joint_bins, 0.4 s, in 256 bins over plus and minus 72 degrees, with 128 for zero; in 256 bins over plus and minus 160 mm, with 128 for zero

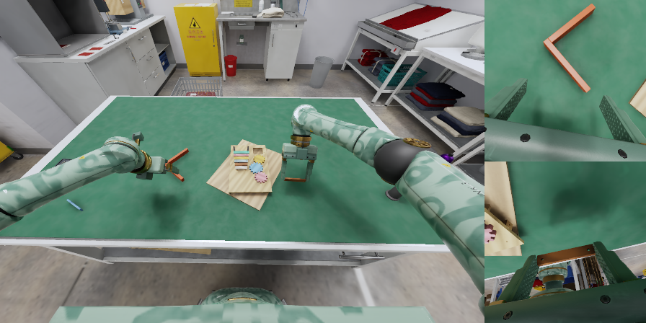R joints 80 20 -88 49 148 -132 -97, 498 -196 87, -57 5 -82, -9 -100 0, 77. L joints 55 59 -63 111 70 -81 73, 521 303 95, 44 -1 -90, -3 -100 0, 102. Torso joints 308. Base. Head 0 50. Camera 155 0 580, 65 0 -76, 0 -100 0

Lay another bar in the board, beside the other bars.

128 129 130 134 119 135 128 156 128 128 128 128 128 128 128 237 128 128 128 128 128 128
